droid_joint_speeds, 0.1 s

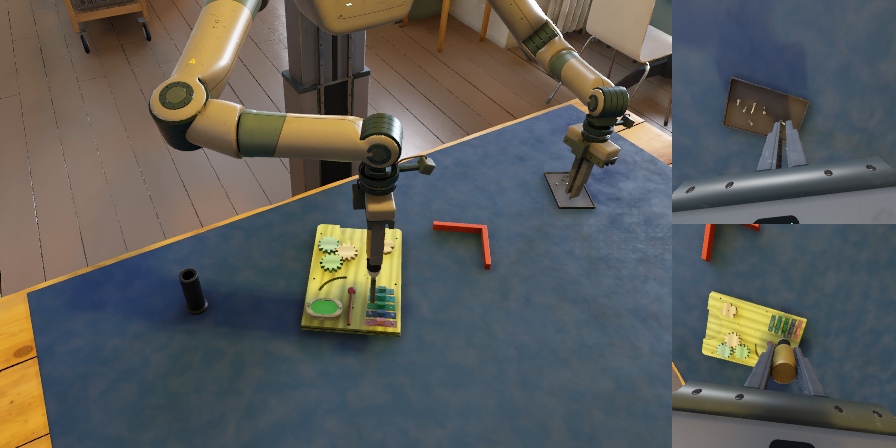R joints 63 45 -74 102 -109 90 -9, 592 -261 955, 1 1 -100, 90 -44 1, 34. L joints 16 40 -22 96 45 -93 -72, 529 393 794, 3 -5 -100, 100 -4 3, 8. Torso joints 845. Base. Camera 1206 -673 1736, -64 34 -69, 47 88 0

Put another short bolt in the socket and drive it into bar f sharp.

[0.00, 0.00, 0.00, 0.00, 0.00, 0.00, 0.00, 1.00, -0.06, -0.15, 0.23, -0.02, -0.10, -0.11, 0.82, 0.93, 0.000, 0.000, 0.000, 0.00]
